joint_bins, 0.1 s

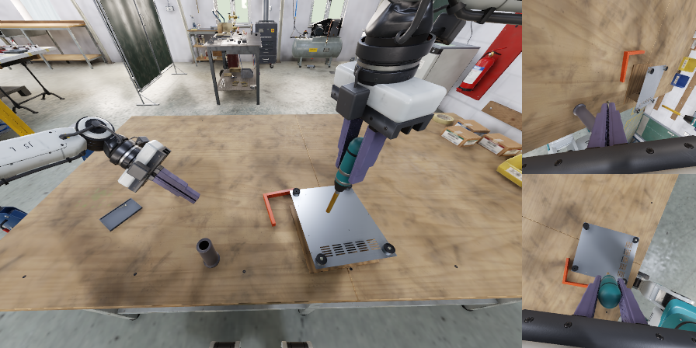R joints 123 37 -96 108 -65 101 -35, 393 -169 324, 4 -13 -99, -97 -26 0, 33. L joints 86 59 -97 88 -43 72 35, 451 189 161, -17 -71 -68, 39 -68 62, 3. Torso joints 341. Base. Head 0 45. Camera 151 0 552, 71 0 -71, 0 -100 0

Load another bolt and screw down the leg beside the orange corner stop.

128 128 128 128 128 128 128 1 124 127 131 129 130 126 116 11 128 128 128 128 128 128
